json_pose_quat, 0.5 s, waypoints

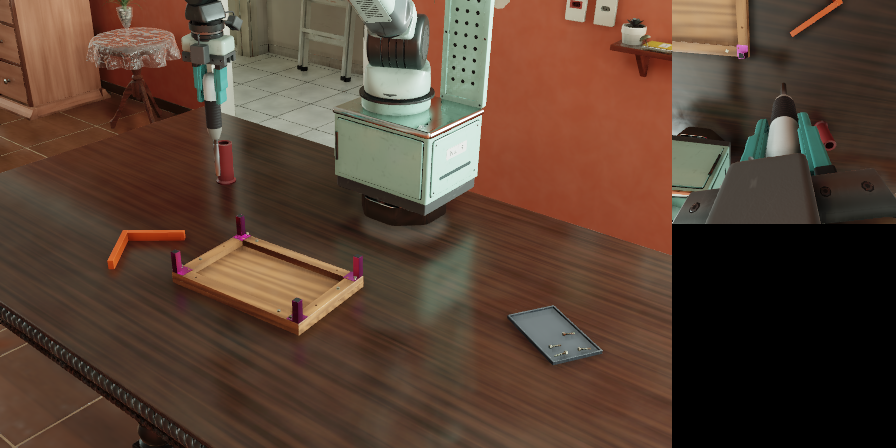R 327 -255 295, 0 -1 -100, 34 -94 1, 32. Camera 1365 983 815, -67 -58 -46, -65 76 0
{"arm": {"position": [0.327, -0.255, 0.295], "rotation": [0.004, 0.985, 0.175, -0.002], "gripper": 0.032}}

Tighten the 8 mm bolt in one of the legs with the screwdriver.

{"arm": {"position": [0.368, -0.135, 0.262], "rotation": [0.002, 0.985, 0.175, -0.002], "gripper": 0.000}}
